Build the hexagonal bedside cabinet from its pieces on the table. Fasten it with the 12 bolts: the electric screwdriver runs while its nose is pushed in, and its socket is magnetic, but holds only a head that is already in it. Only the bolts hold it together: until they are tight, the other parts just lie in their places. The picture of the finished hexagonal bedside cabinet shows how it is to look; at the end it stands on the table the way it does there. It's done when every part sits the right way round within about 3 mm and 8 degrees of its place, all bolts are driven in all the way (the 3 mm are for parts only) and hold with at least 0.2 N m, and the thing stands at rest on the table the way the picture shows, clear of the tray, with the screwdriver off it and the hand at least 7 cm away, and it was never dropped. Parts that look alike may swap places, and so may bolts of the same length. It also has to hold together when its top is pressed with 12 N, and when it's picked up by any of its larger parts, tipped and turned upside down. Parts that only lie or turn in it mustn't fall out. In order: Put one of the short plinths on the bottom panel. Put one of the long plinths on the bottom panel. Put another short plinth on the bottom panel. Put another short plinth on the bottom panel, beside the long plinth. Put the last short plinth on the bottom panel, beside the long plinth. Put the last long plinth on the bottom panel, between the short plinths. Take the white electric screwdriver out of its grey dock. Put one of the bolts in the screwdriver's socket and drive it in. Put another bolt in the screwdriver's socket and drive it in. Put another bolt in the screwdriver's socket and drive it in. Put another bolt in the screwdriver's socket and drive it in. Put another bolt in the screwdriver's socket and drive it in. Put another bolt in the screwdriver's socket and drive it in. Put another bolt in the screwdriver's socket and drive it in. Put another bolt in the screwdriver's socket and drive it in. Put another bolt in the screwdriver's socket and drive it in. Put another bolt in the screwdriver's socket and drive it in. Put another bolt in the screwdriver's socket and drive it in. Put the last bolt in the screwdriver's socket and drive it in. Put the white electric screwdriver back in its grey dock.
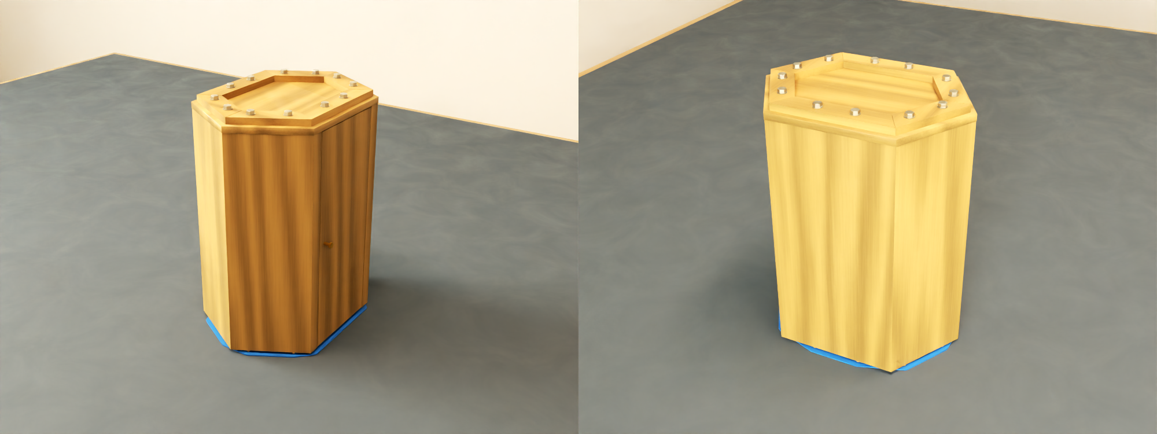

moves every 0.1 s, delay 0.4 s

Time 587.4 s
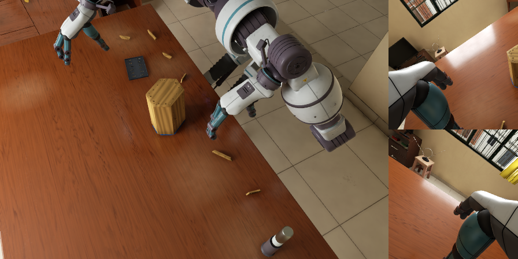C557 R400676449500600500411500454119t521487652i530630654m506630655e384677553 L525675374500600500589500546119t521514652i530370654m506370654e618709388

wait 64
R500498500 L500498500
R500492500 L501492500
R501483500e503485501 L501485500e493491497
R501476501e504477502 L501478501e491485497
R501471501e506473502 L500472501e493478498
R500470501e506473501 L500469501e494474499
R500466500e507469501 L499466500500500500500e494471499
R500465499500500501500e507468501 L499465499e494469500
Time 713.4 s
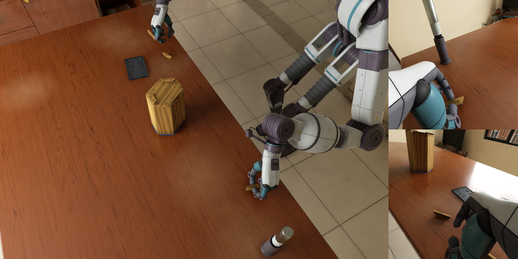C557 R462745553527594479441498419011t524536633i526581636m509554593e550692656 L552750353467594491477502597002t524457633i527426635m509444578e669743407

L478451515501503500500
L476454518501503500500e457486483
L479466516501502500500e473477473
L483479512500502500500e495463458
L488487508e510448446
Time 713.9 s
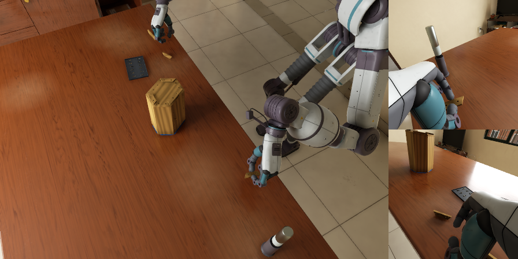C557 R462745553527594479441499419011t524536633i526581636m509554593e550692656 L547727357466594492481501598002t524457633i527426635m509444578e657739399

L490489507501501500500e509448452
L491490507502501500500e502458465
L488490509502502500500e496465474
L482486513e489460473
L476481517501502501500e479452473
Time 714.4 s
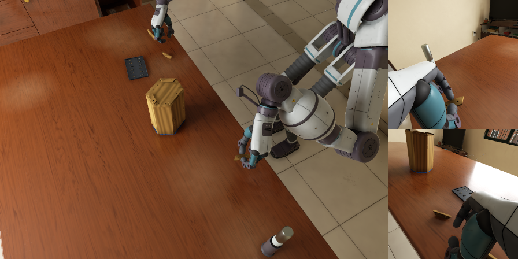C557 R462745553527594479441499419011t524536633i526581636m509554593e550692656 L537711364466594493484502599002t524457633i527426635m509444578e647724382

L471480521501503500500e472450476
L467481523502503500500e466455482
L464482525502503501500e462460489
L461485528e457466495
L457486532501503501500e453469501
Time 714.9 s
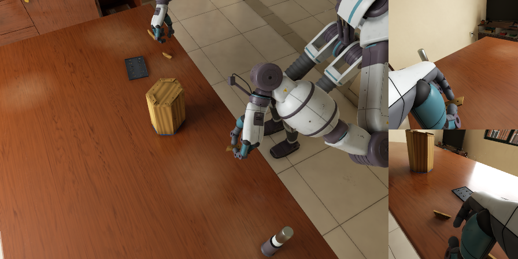C557 R462745553527594479441499419011t524536633i526581636m509554593e550692656 L529705370466594494486501599002t524457633i527426635m509444578e643701367

L455489534501504500500e452470505
L455493534501504500500e454468506
L455497533502503501500e455472510
L455498533501503501500
L455499533501503501500t501495498e455496522
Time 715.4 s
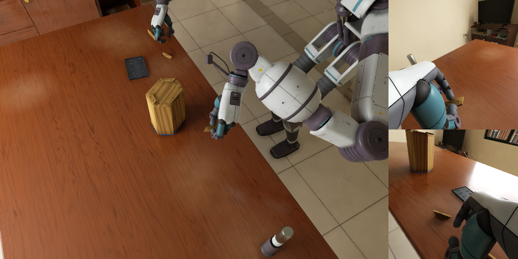C557 R462745553527594479441499419011t524536633i526581636m509554593e550692656 L510696384466594496490500600002t524457633i527426635m509444578e622682362

L457504533501503501500
L460506530501502501500
L464510527500502501500e468503523
L471512522500502501500
L479513516500502501500
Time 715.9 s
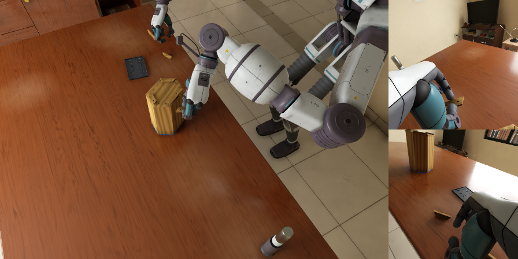C557 R462745553527594479441499419011t524536633i526581636m509554593e550692656 L487694401466594499496499600002t524457633i527426635m509444578e598672369

L487513510
L492512506
L496509502
L499506501
L501503500
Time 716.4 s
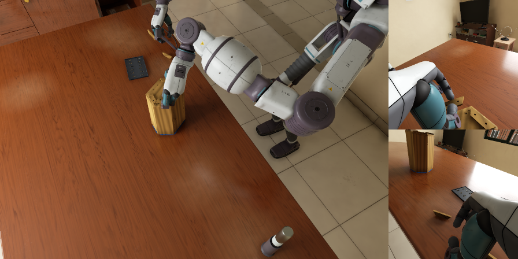C557 R462745553527594479441499419011t524536633i526581636m509554593e550692656 L470699413465594501499499600002t524457633i527426635m509444578e582673380

hold
hold
hold
hold
hold
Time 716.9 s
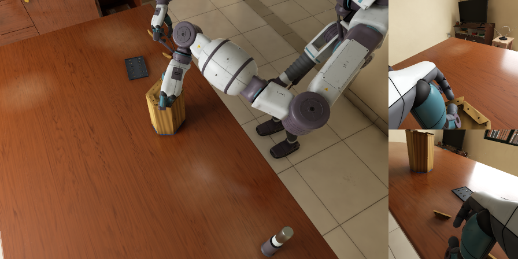C557 R462745553527594479441498419011t524536633i526581636m509554593e550692656 L468703415465594501499499600002t524457633i527426635m509444578e581675381

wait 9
L500501500
L500502500
L500504500
L500505500
L500505500
L500504501
L500503502
L500502503
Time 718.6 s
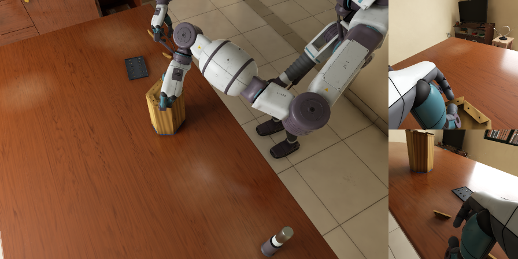C557 R462745553527594479441498419011t524536633i526581636m509554593e550692656 L468704415465594501499499600002t524457633i527426635m509444578e581676381

L500501503
L500501503
hold
hold
Lt501495498
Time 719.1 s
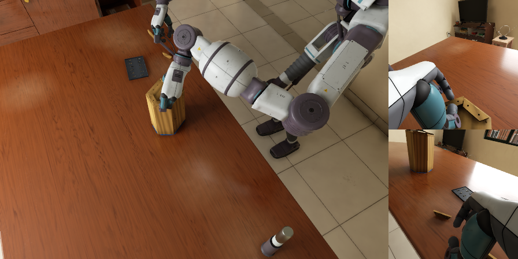C557 R462745553527594479441498419011t524536633i526581636m509554593e550692656 L468706415465594501499499600002t524457633i527426635m509444578e581677382

L500501500
hold
hold
hold
L499501499
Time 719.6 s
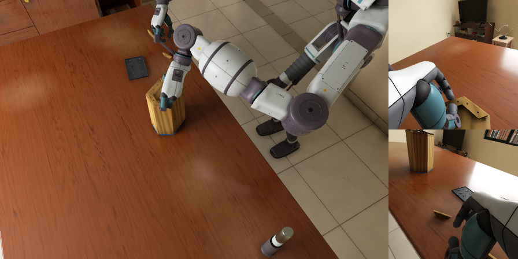C557 R462745553527594479441498419011t524536633i526581636m509554593e550692656 L468706416465594501499499600002t525457633i527426635m509444578e581677382

L500501499
Lt501495498
L501501500
hold
L500501500
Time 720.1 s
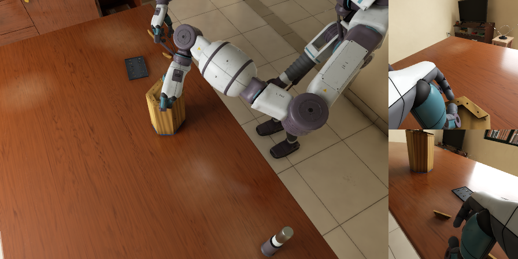C557 R462745553527594479441498419011t524536633i526581636m509554593e550692656 L468706416465594501499499600001t525457633i527427635m509444578e581678382

L499501500
Le500497499
hold
Li501505498
hold
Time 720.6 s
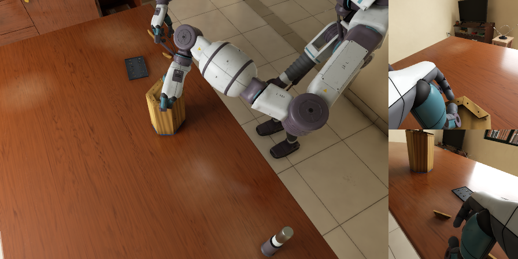C557 R462745553527594479441498419011t524536633i526581636m509554593e550692656 L468706416465594501499499600001t525456633i527427635m509444578e581678382

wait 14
Lt500496498i500504498
Lt500498499i500502499
Lt500501500i501500500
Li500499500
Lt500501500
Lt500502500i499498500
Lt500503500i500497500
